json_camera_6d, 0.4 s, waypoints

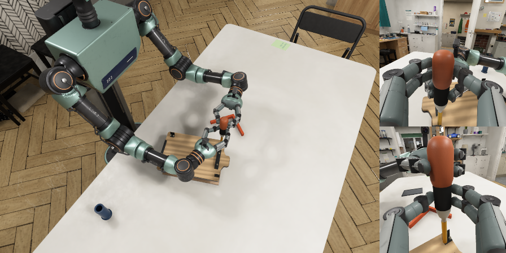R 135 18 1045, 66 -63 41, 75 53 -40, 23, tips 0 -20 144, 12 20 146, -12 19 146. L 139 -16 1009, -37 78 -50, -93 -29 23, 27, tips 0 22 145, 12 -22 146, -12 -22 146. Base. Camera 1088, -5 -56 -83
{"right": {"position": [0.135, 0.018, 1.045], "rotation": [-0.037, -0.567, -0.823, 0.750, 0.529, -0.398], "gripper": 0.023, "thumb": [0.000, -0.020, 0.144], "index": [0.012, 0.020, 0.146], "middle": [-0.012, 0.019, 0.146]}, "left": {"position": [0.139, -0.016, 1.009], "rotation": [-0.037, -0.553, -0.832, -0.930, -0.285, 0.231], "gripper": 0.027, "thumb": [0.000, 0.022, 0.145], "index": [0.012, -0.022, 0.146], "middle": [-0.012, -0.022, 0.146]}, "base": [0.000, 0.000, 0.000]}

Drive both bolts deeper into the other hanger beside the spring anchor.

{"right": {"position": [0.135, 0.017, 1.043], "rotation": [-0.036, -0.568, -0.822, 0.787, 0.491, -0.373], "gripper": 0.029, "thumb": [0.000, -0.024, 0.145], "index": [0.012, 0.023, 0.147], "middle": [-0.012, 0.023, 0.146]}, "left": {"position": [0.139, -0.017, 1.007], "rotation": [-0.035, -0.554, -0.832, -0.949, -0.242, 0.200], "gripper": 0.012, "thumb": [0.000, -0.011, 0.128], "index": [0.012, 0.004, 0.136], "middle": [-0.012, 0.004, 0.135]}, "base": [0.000, -0.001, 0.000]}
